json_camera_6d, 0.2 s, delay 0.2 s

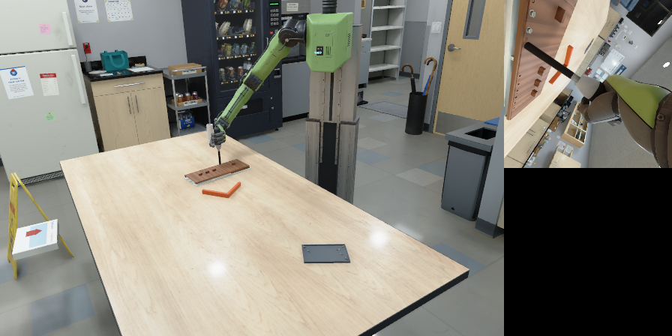R -215 -125 1880, -68 36 -64, 73 26 -63, 0, tips 35 64 102, 20 38 68, 6 37 67, -10 34 61. Base. Camera 778, -4 -92 -40
{"arm": {"position": [-0.215, -0.125, 1.880], "rotation": [0.060, 0.895, 0.441, 0.731, 0.262, -0.630], "gripper": 0.000, "thumb": [0.035, 0.064, 0.102], "index": [0.020, 0.038, 0.068], "middle": [0.006, 0.037, 0.067], "ring": [-0.010, 0.034, 0.061]}, "base": [0.000, 0.000, 0.000]}

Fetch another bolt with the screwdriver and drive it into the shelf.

{"arm": {"position": [-0.215, -0.123, 1.881], "rotation": [0.048, 0.897, 0.440, 0.725, 0.272, -0.632], "gripper": 0.000, "thumb": [0.035, 0.065, 0.101], "index": [0.020, 0.044, 0.058], "middle": [0.006, 0.046, 0.058], "ring": [-0.010, 0.043, 0.053]}, "base": [0.000, 0.000, -0.001]}
